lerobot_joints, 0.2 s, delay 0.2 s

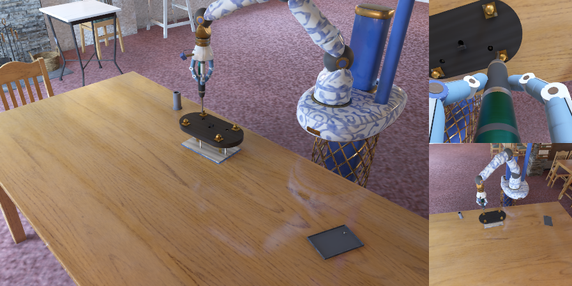R joints 43 35 -16 85 11 59 70, 375 -423 275, 2 -2 -100, -66 -75 1, 21, tips 0 -25 145, 15 8 146, -12 6 146. Torso joints 596. Base. Camera 1393 694 933, -59 -60 -54, -72 70 0
{"j1.pos": 42.8, "j2.pos": 35.0, "j3.pos": -15.6, "j4.pos": 85.3, "j5.pos": 10.5, "j6.pos": 59.3, "j7.pos": 70.2, "grip.pos": 15, "thumb_x.pos": 0.0, "thumb_y.pos": -24.9, "thumb_z.pos": 145.3, "index_x.pos": 15.5, "index_y.pos": 7.9, "index_z.pos": 145.9, "middle_x.pos": -12.1, "middle_y.pos": 6.4, "middle_z.pos": 146.1, "t1.pos": 596.1, "forward.pos": 0.0, "left.pos": 0.0, "turn_left.pos": 0.0}

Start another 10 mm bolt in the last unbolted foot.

{"j1.pos": 43.1, "j2.pos": 34.7, "j3.pos": -15.6, "j4.pos": 87.3, "j5.pos": 10.7, "j6.pos": 57.7, "j7.pos": 69.5, "grip.pos": 13, "thumb_x.pos": -2.0, "thumb_y.pos": 7.2, "thumb_z.pos": 126.3, "index_x.pos": -12.7, "index_y.pos": -14.8, "index_z.pos": 120.9, "middle_x.pos": 16.9, "middle_y.pos": -17.7, "middle_z.pos": 119.1, "t1.pos": 596.2, "forward.pos": 0.0, "left.pos": 0.1, "turn_left.pos": 0.0}
